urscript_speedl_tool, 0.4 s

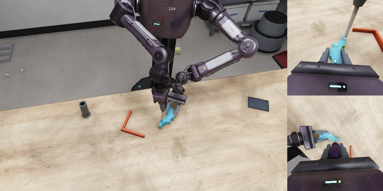R 98 919 667, 16 98 -6, -36 1 -93, 29. L 147 1071 712, -30 56 -77, -94 -1 35, 37. Base. Camera 1108, 0 79 62, 100 0 0

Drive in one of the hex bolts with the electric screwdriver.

speedl(in_tool([0.001, -0.001, 0.012, -0.01, -0.02, 0.00]), a=5) # right
rq_move(255) # right
speedl(in_tool([0.000, 0.000, 0.000, 0.00, 0.00, 0.00]), a=5) # left
rq_move(190) # left
set_base([0.000, 0.000, 0.000])
